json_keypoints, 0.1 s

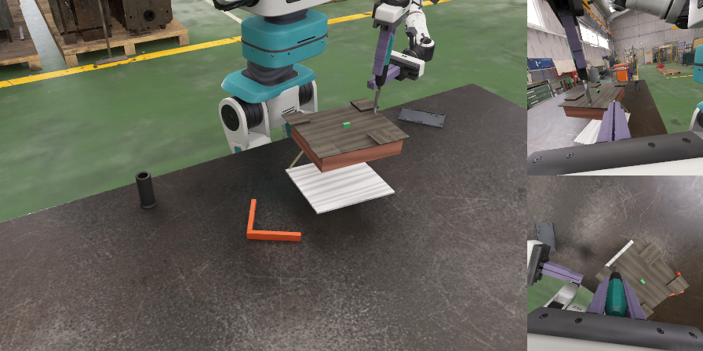R 481 -89 319, -7 -2 -100, 29 -96 0, 27. L 399 11 214, 0 -99 -14, -100 0 0, 2. Base. Camera 1111 -1067 802, -60 54 -59, 67 74 0
{"right": {"points": [488.5, -86.7, 438.4, 473.9, -66.9, 318.6, 487.3, -111.7, 318.7]}, "left": {"points": [399.8, 130.1, 230.3, 388.6, 11.2, 214.0, 410.2, 11.2, 214.0]}, "base": [0.0, 0.0, 0.000]}

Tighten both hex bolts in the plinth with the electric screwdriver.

{"right": {"points": [485.4, -85.2, 438.3, 472.7, -82.0, 318.6, 482.9, -99.2, 318.7]}, "left": {"points": [399.6, 130.3, 230.1, 389.2, 11.4, 213.9, 409.3, 11.4, 213.8]}}
